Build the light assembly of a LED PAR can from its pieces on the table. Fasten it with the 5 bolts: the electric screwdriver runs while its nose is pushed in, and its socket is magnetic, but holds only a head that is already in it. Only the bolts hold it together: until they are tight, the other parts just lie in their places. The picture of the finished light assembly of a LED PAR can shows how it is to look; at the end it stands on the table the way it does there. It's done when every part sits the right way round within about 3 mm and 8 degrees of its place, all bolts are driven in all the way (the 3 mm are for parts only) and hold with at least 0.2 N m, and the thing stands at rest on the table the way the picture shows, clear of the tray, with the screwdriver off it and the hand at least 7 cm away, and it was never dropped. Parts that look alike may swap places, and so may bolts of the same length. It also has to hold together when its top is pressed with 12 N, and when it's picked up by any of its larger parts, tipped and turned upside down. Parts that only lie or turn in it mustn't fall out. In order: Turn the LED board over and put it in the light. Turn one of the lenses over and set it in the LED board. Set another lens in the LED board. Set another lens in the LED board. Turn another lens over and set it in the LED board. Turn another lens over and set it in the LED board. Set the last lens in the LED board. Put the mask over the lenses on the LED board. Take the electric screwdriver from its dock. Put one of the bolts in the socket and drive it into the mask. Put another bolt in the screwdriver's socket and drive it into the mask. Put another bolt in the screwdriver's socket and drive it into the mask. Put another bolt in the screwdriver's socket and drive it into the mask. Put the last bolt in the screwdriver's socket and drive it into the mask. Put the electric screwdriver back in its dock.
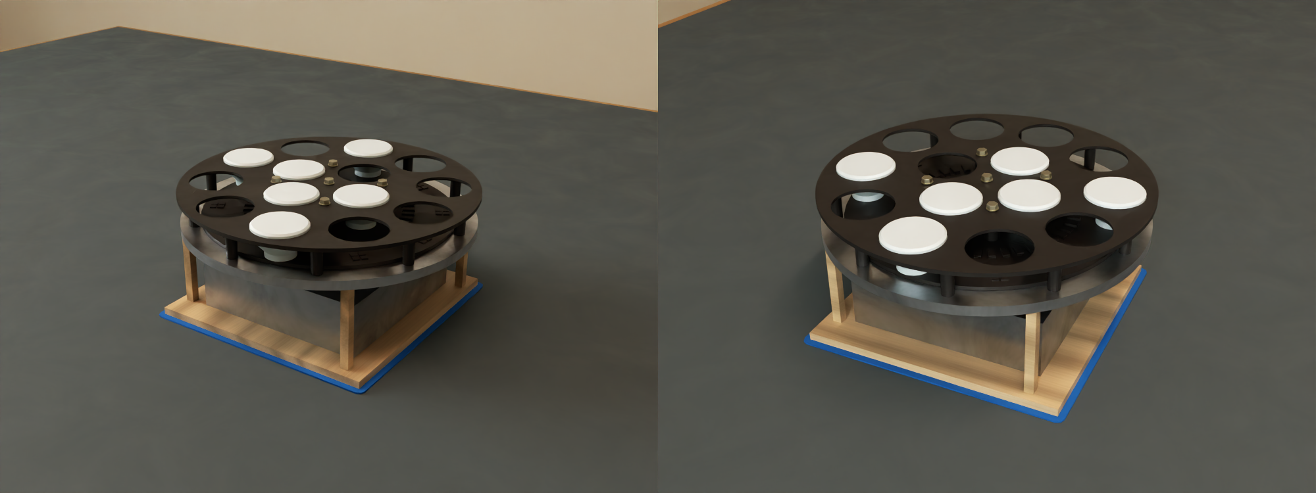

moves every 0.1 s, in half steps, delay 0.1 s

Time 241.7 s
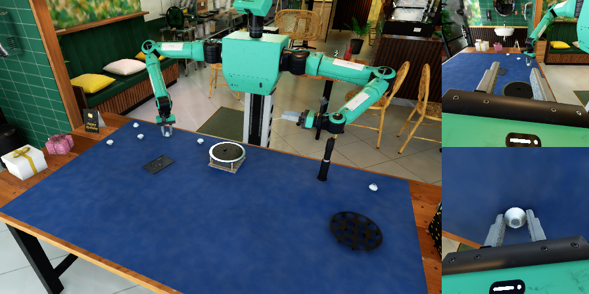C533 R413730633500600500405500470035e390616703 L567642532408500539538517591053e685617570

R502500501500502500490
hold
R500500503500500500500
hold
hold
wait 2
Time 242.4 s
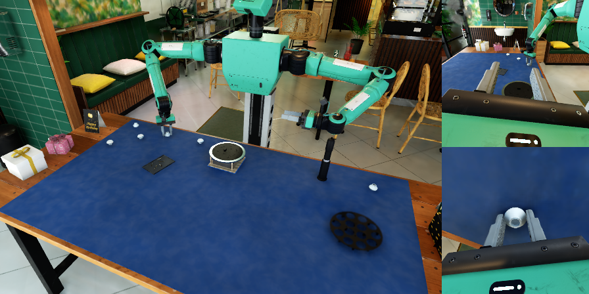C533 R413730633500600500405500470035e390616702 L567642532408500539538517591053e685617570

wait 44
L500498500
L497492490
L492484478
L481474459e478500467
L468466444
L452462436
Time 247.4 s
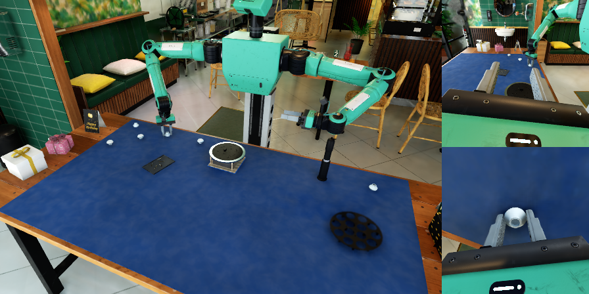C533 R413730634500600500405500470035e390617702 L564639525408500539538517591053e680618564

L437466437
L424474447
R502498501 L417482459
R502492501 L410492474e435506443
R503484500498500499500 L405502488
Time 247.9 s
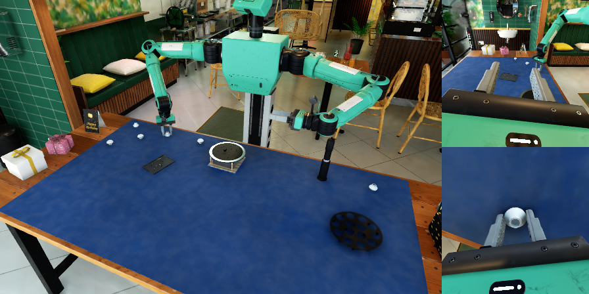C533 R413730633500600500405500470035e390616703 L545632511408500539539517591053e664620548

R505468497496502492500 L402512504
R507454491492506484500 L400520513
R512446482490510474500 L404522521e436516462
R520444472488512467500 L406526528
R522444463487512464500 L410528533
